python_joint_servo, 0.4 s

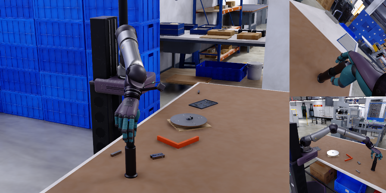R joints 65 62 13 46 -39 36 40, 426 -684 154, 2 -10 -99, 20 -97 11, 51, tips 15 14 124, 23 79 125, 6 80 125, -10 41 66, -21 39 60. Torso joints 631. Base. Camera 1031 -1799 682, -42 86 -29, 90 44 -1
arm.servo_j([1.126, 1.084, 0.220, 0.794, -0.681, 0.626, 0.703])
arm.gripper.move(0.051)
arm.move_thumb(0.015, 0.014, 0.124)
arm.move_index(0.023, 0.079, 0.125)
arm.move_middle(0.006, 0.080, 0.125)
arm.move_ring(-0.010, 0.041, 0.066)
arm.move_little(-0.021, 0.039, 0.060)
torso.move(0.631)
base.move(0.000, 0.000, 0.000)

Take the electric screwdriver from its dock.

arm.servo_j([1.124, 1.087, 0.216, 0.798, -0.682, 0.620, 0.708])
arm.gripper.move(0.050)
arm.move_index(0.023, 0.080, 0.125)
arm.move_ring(-0.010, 0.041, 0.065)
arm.move_little(-0.021, 0.040, 0.060)
